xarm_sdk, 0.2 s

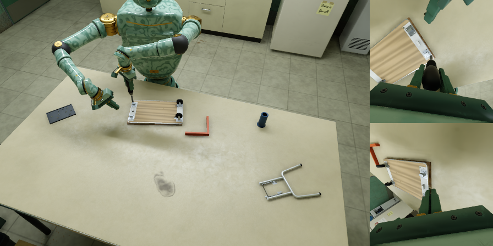R 510 -168 842, -14 55 -82, 22 -79 -57, 2. L 404 -103 907, 0 -1 -100, -71 -70 1, 34. Base. Camera 1477 246 1854, -65 -2 -76, -4 100 1
right.set_servo_cartesian([510.1, -167.7, 842.1, -145.2, -0.4, 15.0])
right.set_gripper_position(17)
left.set_servo_cartesian([404.1, -103.4, 906.8, 179.6, -0.1, -45.2])
left.set_gripper_position(263)
base.move(0.0, 0.0, 0.0)

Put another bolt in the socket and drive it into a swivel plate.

right.set_servo_cartesian([511.2, -148.6, 841.9, -143.6, -5.5, 21.8])
right.set_gripper_position(38)
left.set_servo_cartesian([404.7, -102.8, 902.7, 179.8, -0.1, -45.3])
left.set_gripper_position(187)
